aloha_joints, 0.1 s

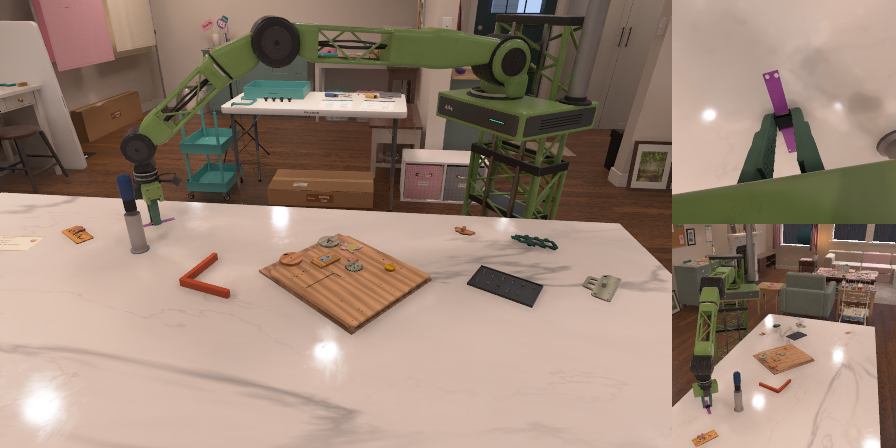R joints 14 81 49 0 51 159, 1101 -257 -1, 0 0 -100, -12 99 0, 21. Torso joints 816. Base. Camera 1166 1023 593, -41 -79 -45, -89 46 0
[0.241, 1.413, 0.848, -0.004, 0.884, 2.781, 0.20, 0.816, 0.000, 0.000, 0.000]

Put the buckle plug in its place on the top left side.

[0.241, 1.392, 0.876, -0.004, 0.875, 2.781, 0.13, 0.816, 0.000, 0.000, 0.000]
